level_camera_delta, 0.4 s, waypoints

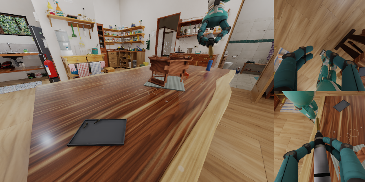R 316 -33 447, -28 78 -55, -83 8 55, 20, tips 0 -19 145, 12 17 146, -12 18 146. L -597 -56 -229, 0 100 0, 21 0 98, 33, tips 0 26 146, 12 -24 147, -12 -24 146. Base. Head -44 25. Camera 235, 0 42 91, 100 0 0

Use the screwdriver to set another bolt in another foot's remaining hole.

R496478503504500498485t500524488i500482492m500478491 L500499500500500500499t500500500i500500500m500500500 B500500500
